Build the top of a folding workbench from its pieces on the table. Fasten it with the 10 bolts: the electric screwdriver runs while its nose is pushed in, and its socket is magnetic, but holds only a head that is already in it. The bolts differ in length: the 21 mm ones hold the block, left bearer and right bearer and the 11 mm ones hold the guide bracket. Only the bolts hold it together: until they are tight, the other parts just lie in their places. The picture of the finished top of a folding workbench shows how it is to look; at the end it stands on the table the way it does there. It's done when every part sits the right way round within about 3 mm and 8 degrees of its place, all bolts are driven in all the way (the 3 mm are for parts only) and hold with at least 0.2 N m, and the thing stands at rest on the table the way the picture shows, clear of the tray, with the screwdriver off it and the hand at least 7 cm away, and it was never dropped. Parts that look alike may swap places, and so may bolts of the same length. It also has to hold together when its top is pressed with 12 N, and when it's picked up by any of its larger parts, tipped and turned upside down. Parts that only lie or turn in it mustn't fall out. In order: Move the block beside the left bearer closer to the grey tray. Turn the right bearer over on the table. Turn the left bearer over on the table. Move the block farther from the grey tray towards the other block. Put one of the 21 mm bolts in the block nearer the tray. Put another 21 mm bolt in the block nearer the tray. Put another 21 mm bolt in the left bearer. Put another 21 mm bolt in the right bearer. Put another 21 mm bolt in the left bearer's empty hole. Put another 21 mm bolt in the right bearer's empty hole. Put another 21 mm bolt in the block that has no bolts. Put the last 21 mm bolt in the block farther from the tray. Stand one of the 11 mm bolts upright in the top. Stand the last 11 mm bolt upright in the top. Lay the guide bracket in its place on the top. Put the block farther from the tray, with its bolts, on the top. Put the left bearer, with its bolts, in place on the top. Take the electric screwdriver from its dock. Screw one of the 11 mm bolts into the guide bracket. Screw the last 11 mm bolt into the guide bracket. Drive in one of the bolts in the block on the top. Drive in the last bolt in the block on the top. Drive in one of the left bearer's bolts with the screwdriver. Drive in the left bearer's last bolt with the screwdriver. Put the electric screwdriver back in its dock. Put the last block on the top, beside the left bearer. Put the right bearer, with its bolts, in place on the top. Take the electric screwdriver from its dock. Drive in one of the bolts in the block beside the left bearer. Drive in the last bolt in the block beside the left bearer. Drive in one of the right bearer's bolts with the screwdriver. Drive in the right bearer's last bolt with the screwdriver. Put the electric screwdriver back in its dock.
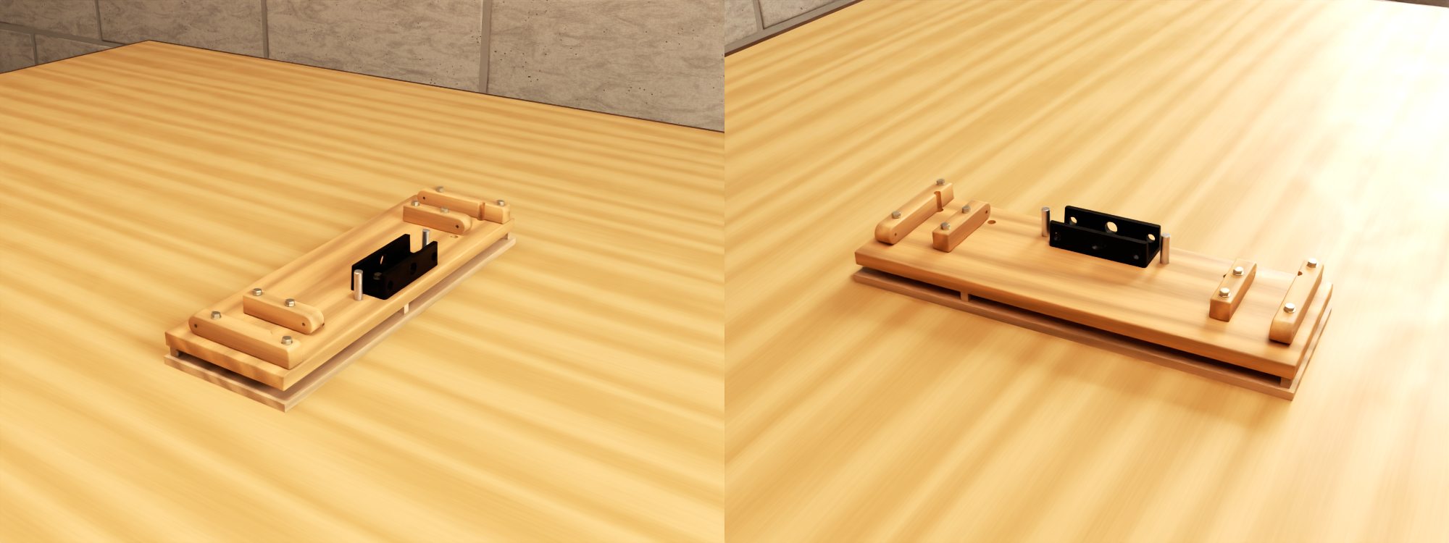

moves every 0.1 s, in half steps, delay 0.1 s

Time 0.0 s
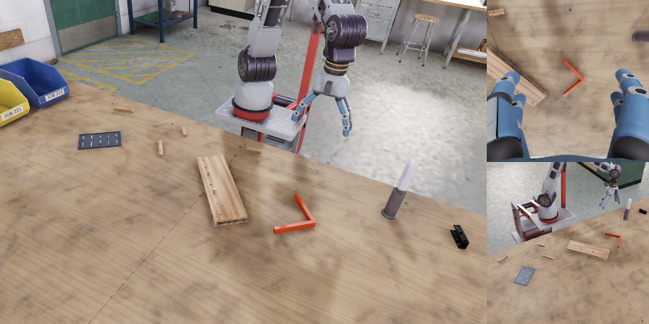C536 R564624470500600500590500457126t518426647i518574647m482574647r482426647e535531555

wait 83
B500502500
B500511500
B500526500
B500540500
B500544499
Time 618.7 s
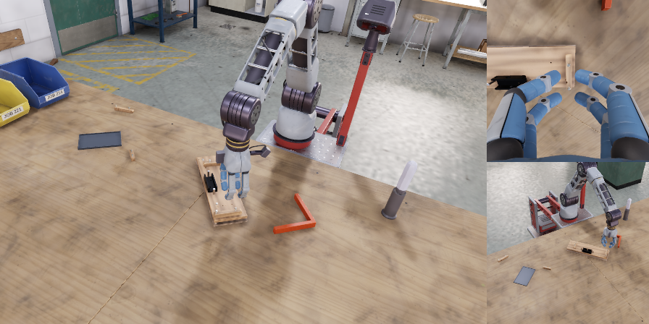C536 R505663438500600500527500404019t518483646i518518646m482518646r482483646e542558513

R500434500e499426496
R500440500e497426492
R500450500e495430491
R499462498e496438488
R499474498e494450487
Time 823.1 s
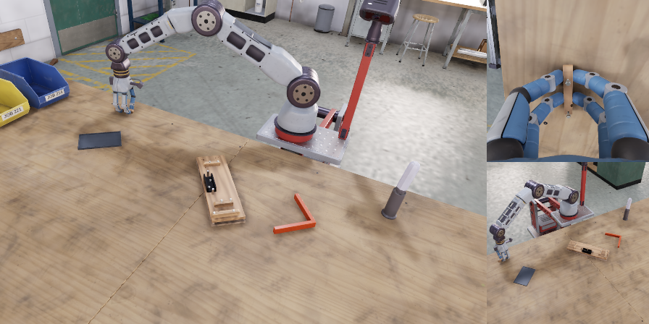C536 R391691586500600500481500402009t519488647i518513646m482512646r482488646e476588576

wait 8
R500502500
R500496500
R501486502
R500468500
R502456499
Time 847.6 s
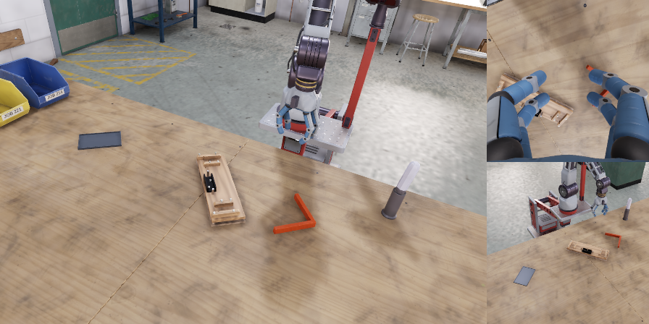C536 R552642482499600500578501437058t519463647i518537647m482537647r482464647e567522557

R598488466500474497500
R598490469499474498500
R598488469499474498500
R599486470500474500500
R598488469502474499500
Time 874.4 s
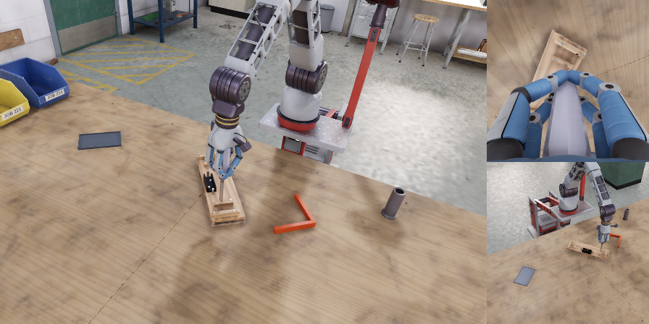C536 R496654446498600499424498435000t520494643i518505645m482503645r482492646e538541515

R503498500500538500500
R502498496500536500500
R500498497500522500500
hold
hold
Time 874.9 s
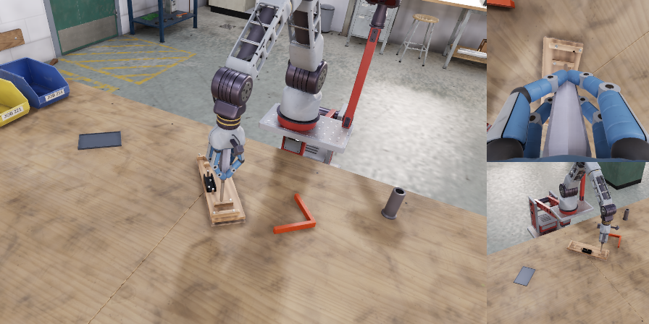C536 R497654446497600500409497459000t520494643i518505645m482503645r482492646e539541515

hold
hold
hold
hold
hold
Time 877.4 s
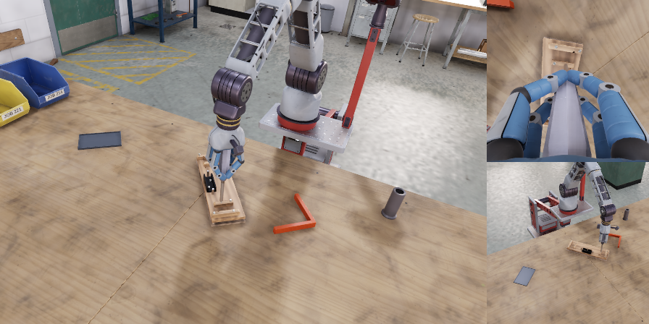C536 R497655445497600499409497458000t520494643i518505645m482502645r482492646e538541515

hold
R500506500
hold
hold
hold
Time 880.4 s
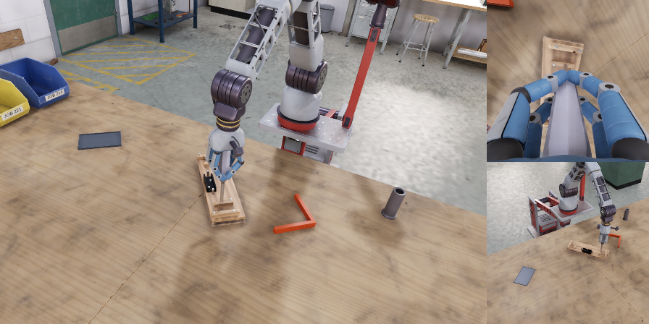C536 R497656446497600500409498458000t520494643i518505645m482502645r482492646e538541514

hold
hold
hold
hold
R500508500
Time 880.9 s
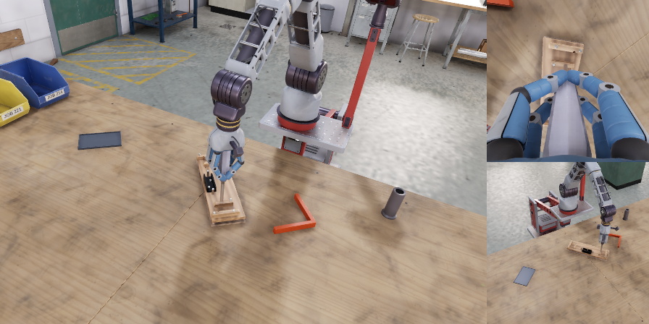C536 R497656446497600500409498458000t520494643i518505645m482502645r482492646e538541514

hold
R500506500
hold
hold
hold
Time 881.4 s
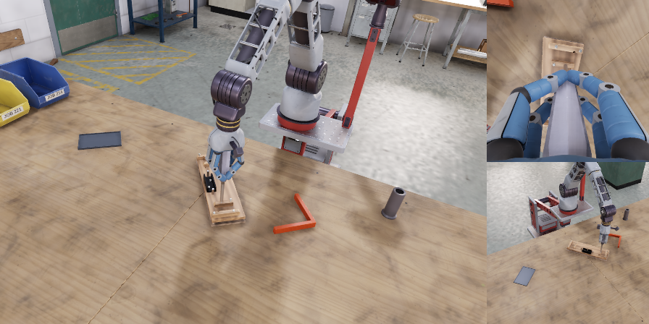C536 R497656446497600500409498458000t520494643i518505645m482502645r482492646e538541514

hold
hold
hold
hold
hold
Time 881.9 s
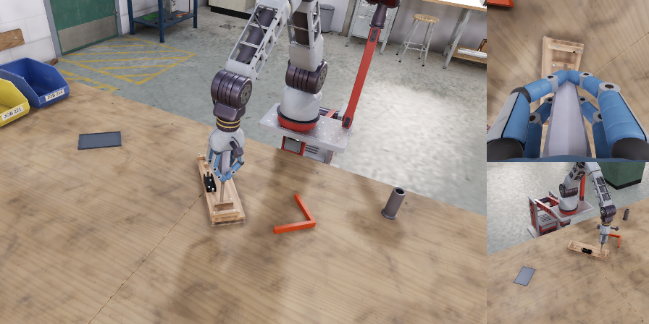C536 R497656446497600500409498458000t520494643i518505645m482502645r482492646e538541514

hold
hold
hold
hold
R501502502
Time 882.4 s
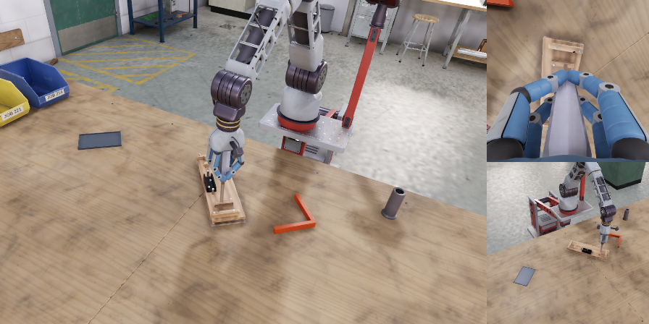C536 R497656446497600500409498458000t520494643i518505645m482502645r482492646e538541514

R501494502
R501490502e500486500
R500490500
hold
R499500498
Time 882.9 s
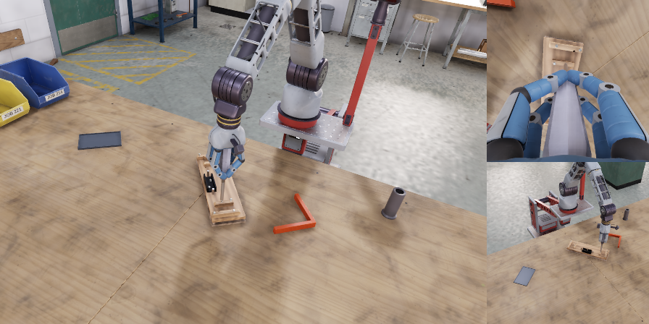C536 R497655446497600500409498458000t520494643i518505646m482502645r482492646e538540514

hold
hold
hold
hold
hold
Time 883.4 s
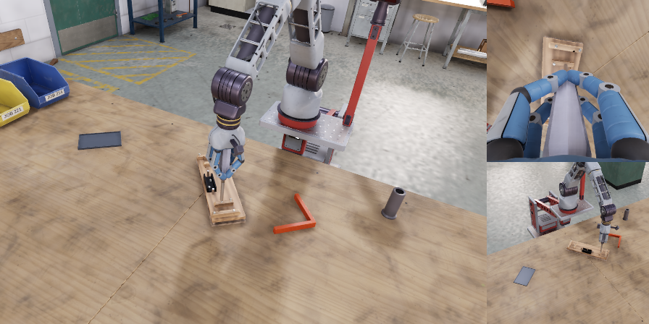C536 R497655446497600500409497458000t520494643i518505646m482502645r482492646e538540514

hold
hold
hold
hold
hold
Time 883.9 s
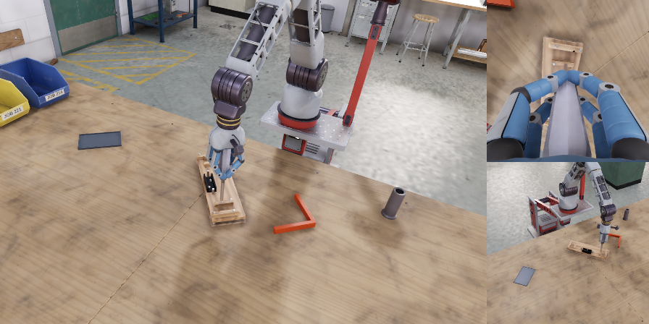C536 R497655446497600500409497458000t520494643i518505646m482502645r482492646e538540514

hold
hold
hold
hold
hold
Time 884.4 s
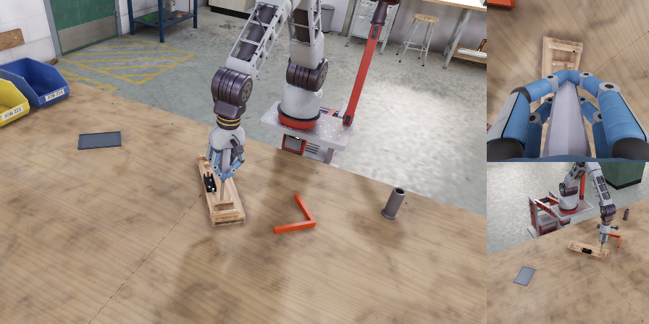C536 R497655446497600500409497458000t520494643i518505646m482502645r482492646e538540514

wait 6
R500496503
R501494504
hold
hold
hold
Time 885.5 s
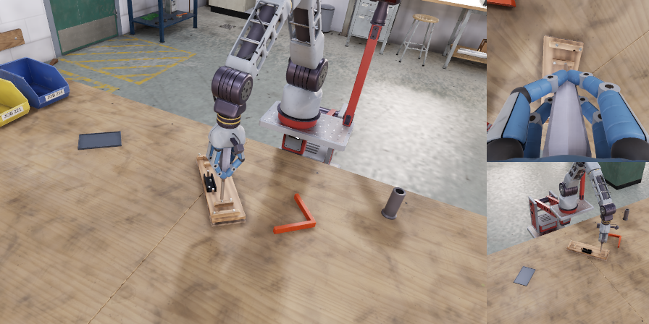C536 R497654446497600500409497458000t520494643i518505646m482502645r482492646e538539515

hold
hold
hold
hold
hold
hold
hold
hold
hold
hold
R502498499
R500498497
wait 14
R500500500
R500504500
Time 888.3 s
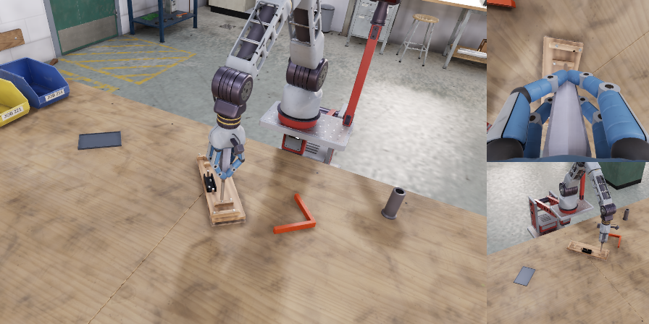C536 R497654446497600500409497458000t520494643i518505646m482502645r482492646e538539514

R500508500
R500508500e500510500
R500498500e500500500
hold
hold
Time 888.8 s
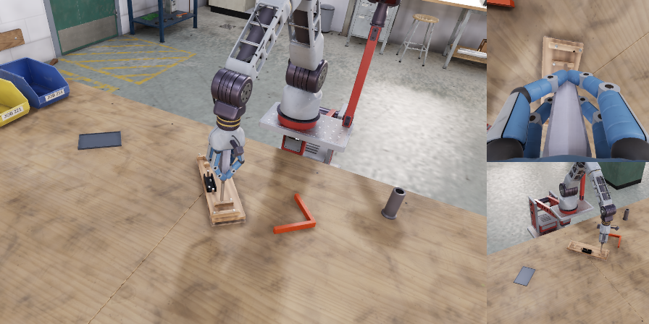C536 R497654446497600500409498458000t520494643i518505646m482502645r482492646e538540514

hold
hold
hold
hold
hold
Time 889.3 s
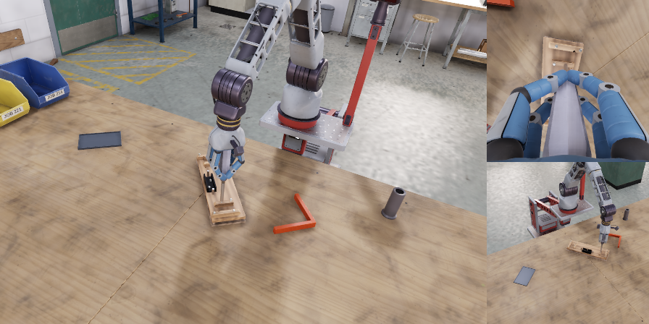C536 R497655446497600500409497458000t520494643i518505646m482502645r482492646e538540514

hold
hold
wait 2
R500502500
R500506500
R500508500
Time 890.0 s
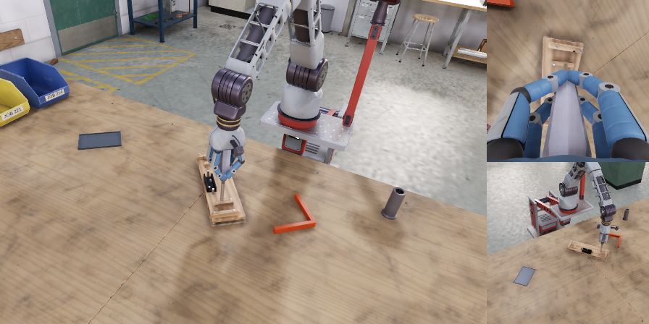C536 R497656446497600500409497458000t520494643i518505645m482502645r482492646e538540514

R501508502
R501510502
hold
hold
hold
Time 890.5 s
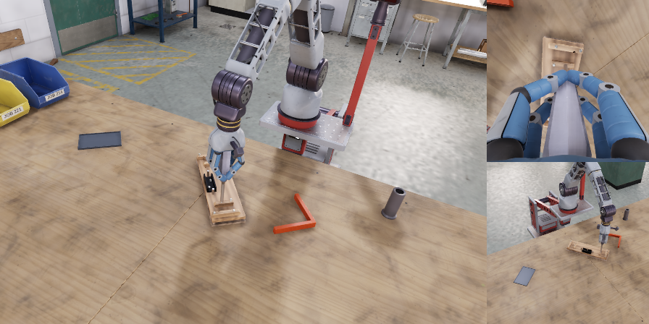C536 R497656446497600500409497458000t520494643i518505645m482502645r482492646e538540513

hold
hold
R500506500
hold
R500508500
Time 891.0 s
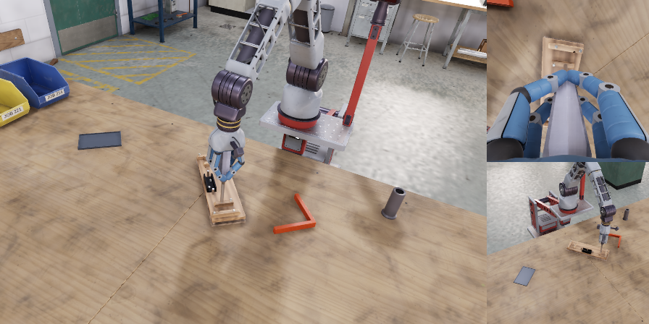C536 R497656446497600500409497458000t520494643i518505645m482502645r482492646e538540513

hold
hold
hold
hold
hold
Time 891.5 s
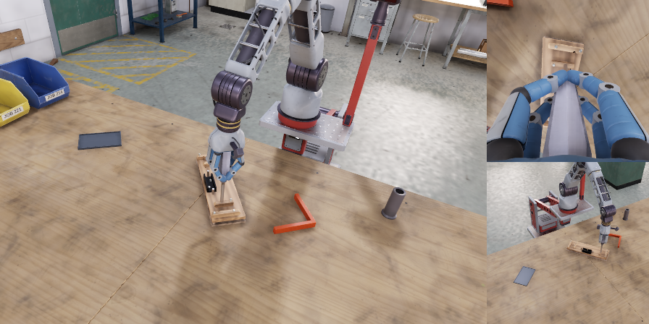C536 R497657446497600500409497458000t520494643i518505645m482502645r482492646e538540513

hold
R501508502
hold
hold
hold
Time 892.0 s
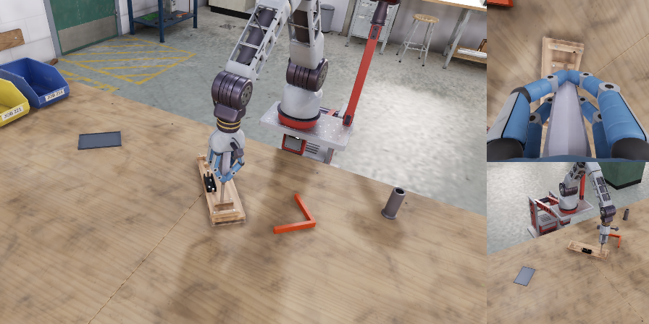C536 R497657446497600500409497458000t520494643i518505645m482502645r482492646e538540513

hold
hold
hold
R498508501
hold
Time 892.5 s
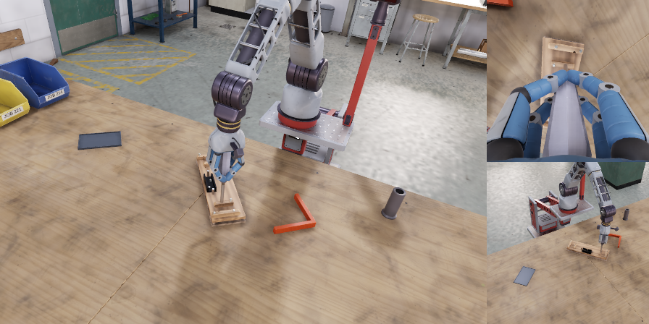C536 R497657446497600500409497458000t520494643i518505645m482502645r482492646e538540513

hold
hold
hold
hold
hold
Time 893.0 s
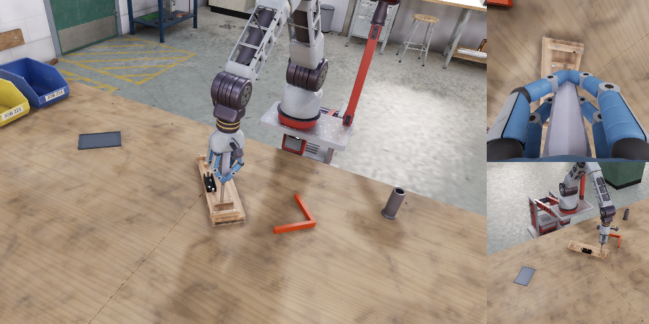C536 R497657446497600500409498458000t520494643i518505645m482502645r482492646e537540513

R501508502
hold
hold
hold
Rr500539472
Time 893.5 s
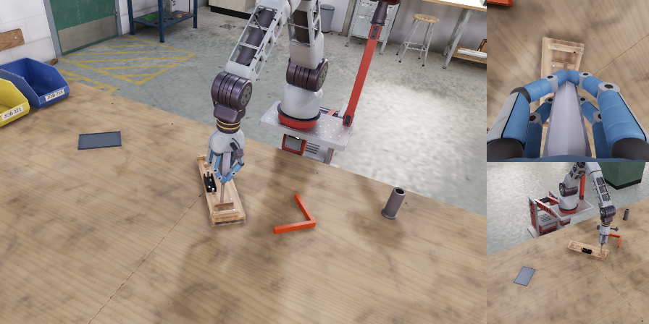C536 R497657446497600499409497458000t520494643i518504645m482503645r482493646e537540513

hold
R500508500
hold
hold
hold
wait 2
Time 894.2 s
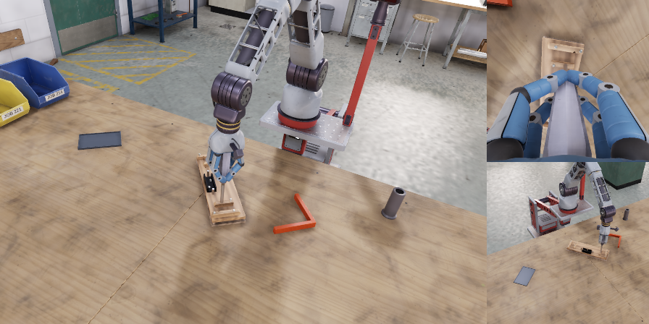C536 R497657446497600500409497458000t520494643i518504645m482503645r482493646e537541513

hold
hold
hold
hold
hold
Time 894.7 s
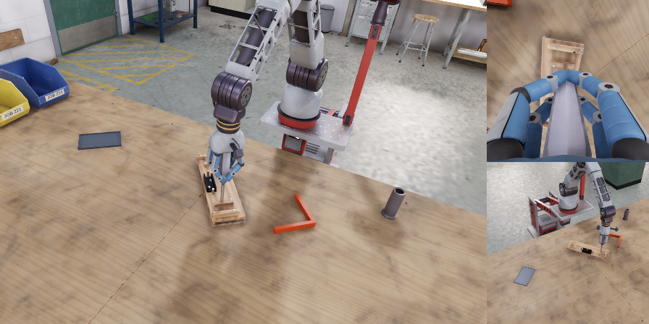C536 R497657446497600500409497458000t520494643i518504645m482503645r482493646e537541513

hold
hold
hold
hold
hold
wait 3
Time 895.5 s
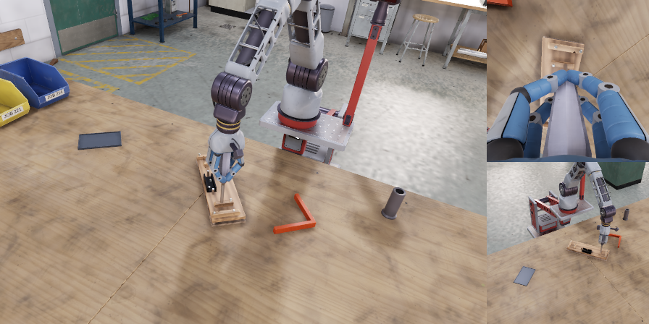C536 R497657446497600500409497458000t520494643i518504645m482503645r482493646e537541513

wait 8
R500506500502500499500
R499502496506500498500
R497498490513500494500
R491500479521500491500
R488504472528500488500
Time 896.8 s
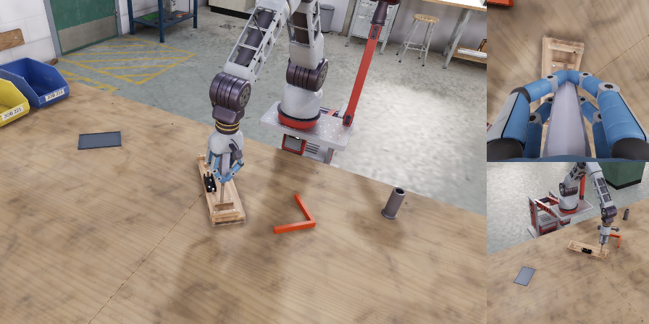C536 R496657445499600504409501458000t520494643i518504646m482503645r482493646e536542511

R484506467533500484500
R483506465535500483500i500464473
R484510464536500484500
R487510467534500485500
R491504479524500489500
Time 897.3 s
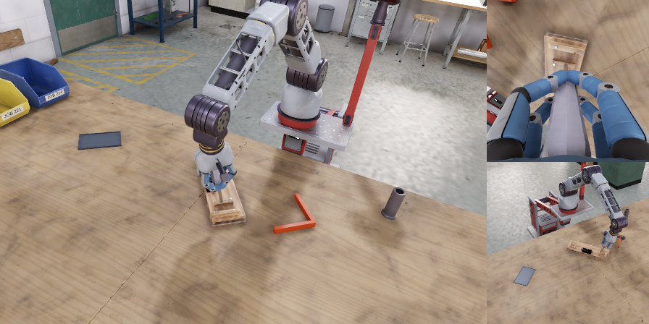C536 R493658437512594531411524462000t520494643i518504646m482503645r482493646e528562493

R495492491511500494500
R502478506498500501500
R506470511489502506500
R508472514488508507500
R507484512489516509500
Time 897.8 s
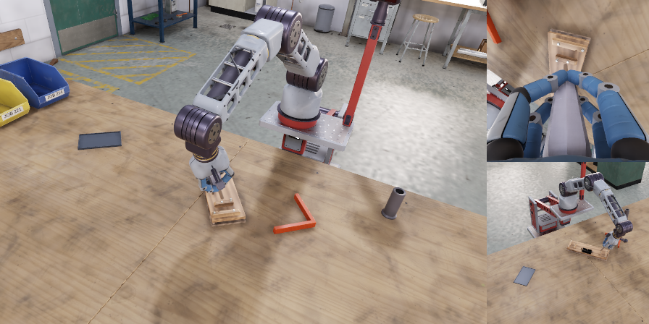C536 R492655436515591538412530464000t520494643i518504646m482503645r482493646e526567490

R509486518487530513500
R515480526484542518500
R525478531483550524500
R532478531483554526500
R531480529484556525500
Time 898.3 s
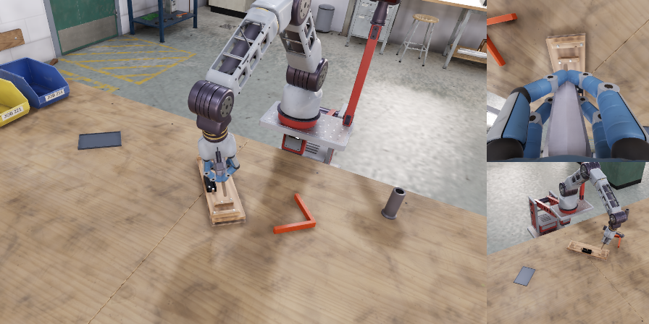C536 R497651441509597521401510494000t520494643i518504646m482503645r482493646e534548505

R527482527485558520500
R521486524486560514500
R520488522487558510500
R516494518491548507500
R514498512492538506500
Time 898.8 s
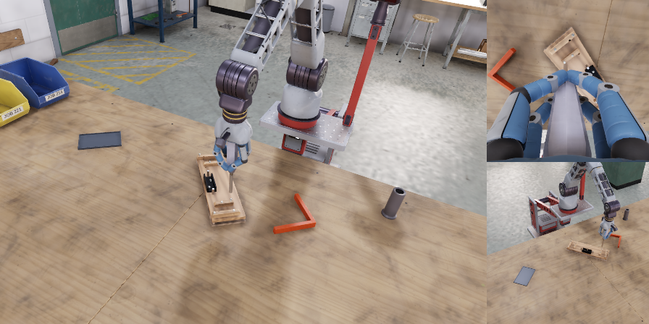C536 R502648447501600507409498540000t520494643i518504646m482503645r482493646e541538515

R509502508495524504500
R504500505497512502500
hold
hold
hold
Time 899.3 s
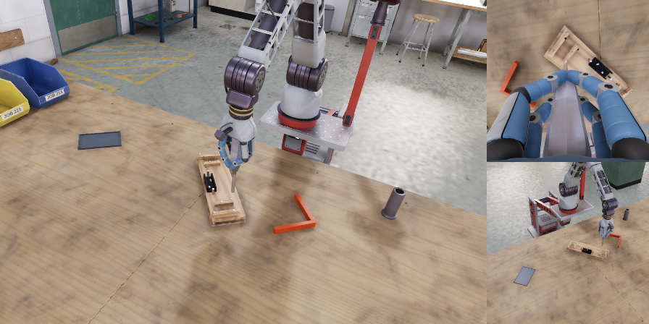C536 R504648449498600503419497558000t520494643i518504646m482502645r482493646e543535518

hold
hold
hold
hold
hold
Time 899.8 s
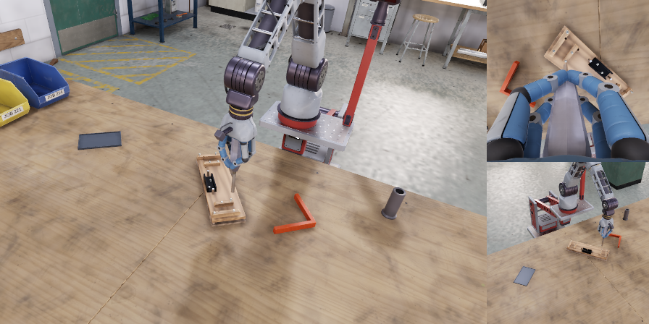C536 R504648449498600503418497558000t520494643i518504646m482502645r482493646e543535518

hold
hold
hold
hold
hold
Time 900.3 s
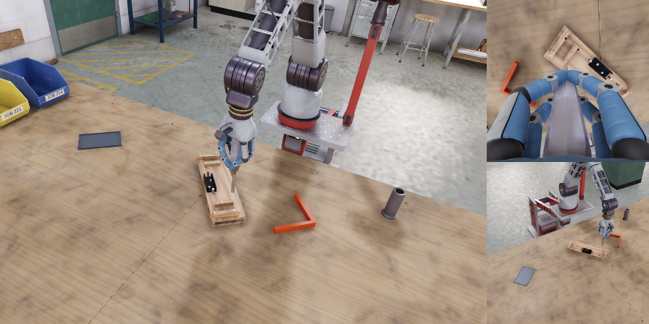C536 R504648449498600503418497558000t520494643i518504646m482502645r482493646e543536518

hold
hold
hold
hold
hold
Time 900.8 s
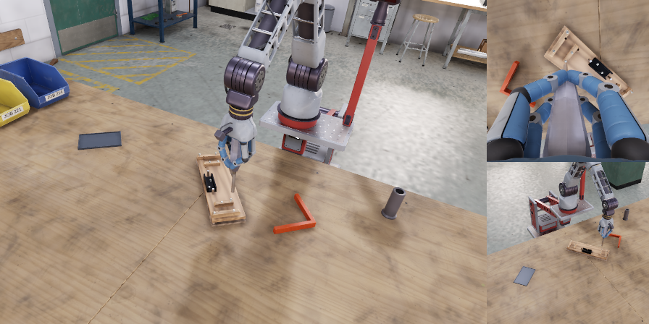C536 R504648449498600503418497558000t520494643i518504646m482502645r482493646e543536518

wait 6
R500502500
R499508498
R498518497
R498524497
R499522498
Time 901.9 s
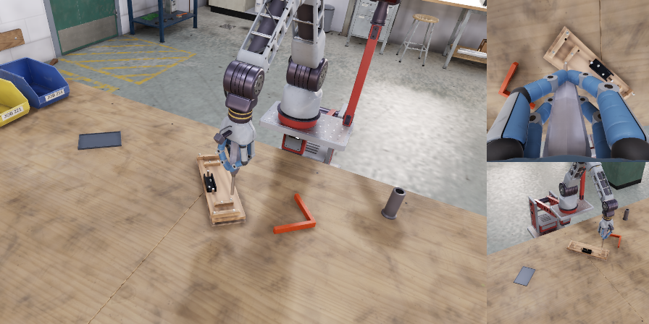C536 R504651448498600503418497558000t520494643i518504646m482502645r482493646e542536517

R499514498
R500506500
hold
hold
hold
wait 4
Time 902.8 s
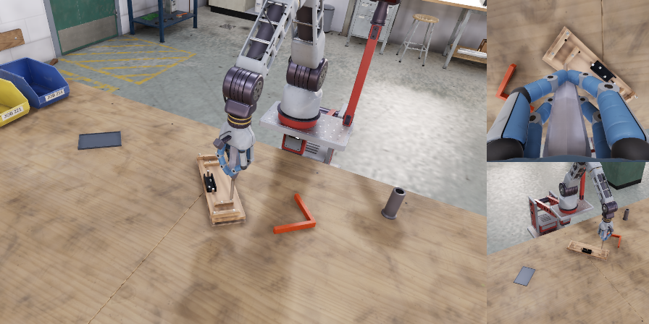C536 R504654448498600503418497558000t520494643i518504646m482502645r482493646e542538516

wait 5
R498500501
R497504500
R500508500e500512500
R500508500
R500498500e499498498
hold
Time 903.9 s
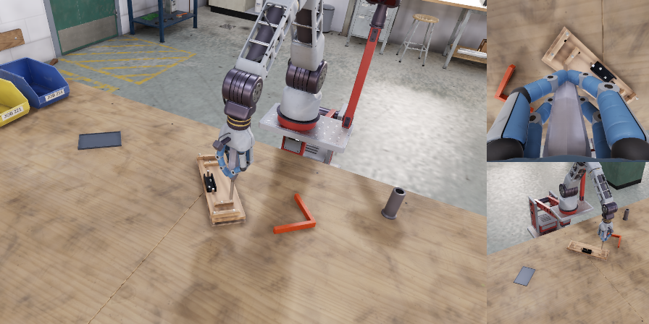C536 R504655448498600503418497558000t520494643i518504646m482502645r482493646e542539516

hold
hold
hold
hold
hold
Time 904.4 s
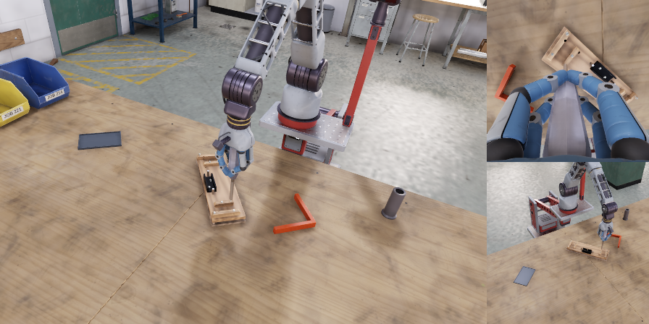C536 R504654448498600503418497558000t520494643i518504646m482502645r482493646e541538515

hold
hold
hold
hold
hold
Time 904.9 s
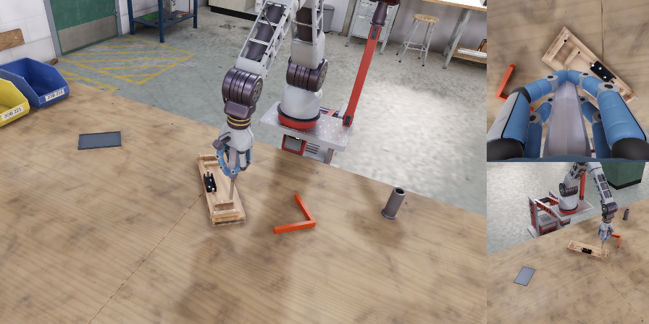C536 R504654448498600503418497558000t520494643i518504646m482502645r482493646e541538515

R500502500
R500506500
R500508500
R500508500
hold
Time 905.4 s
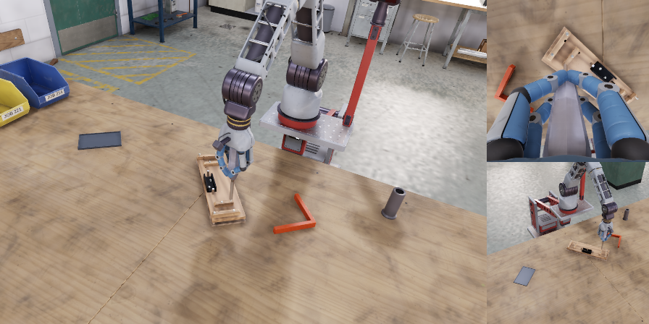C536 R504655448498600503418497558000t520494643i518504646m482502645r482493646e541538515

R500506500
hold
R500508500
hold
hold
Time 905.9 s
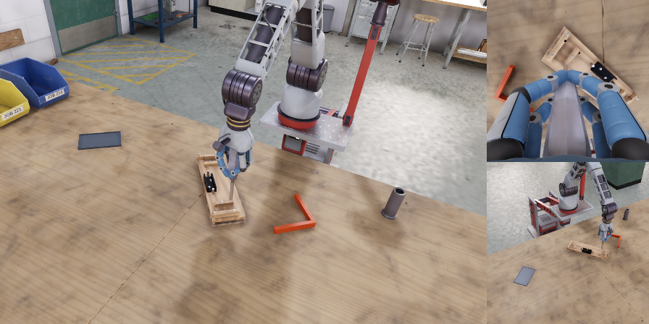C536 R504656448499600503418497558000t520494643i518504646m482502645r482493646e541538515

hold
R500506500
hold
hold
R500506500
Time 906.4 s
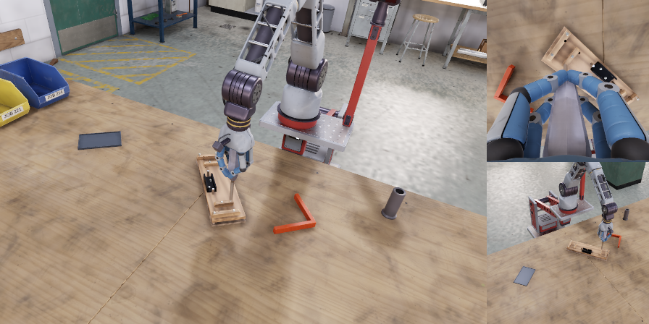C536 R504656448499600503418497558000t520494643i518504646m482502645r482493646e541539515

hold
R500508500
hold
hold
hold
